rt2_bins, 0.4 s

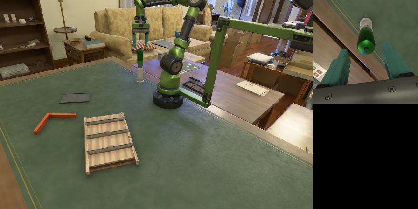R -37 -290 1001, 1 1 -100, 89 -46 0, 58. Camera 721 629 1331, -60 -60 -53, -73 69 5

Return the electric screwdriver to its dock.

1 128 128 128 128 128 128 98
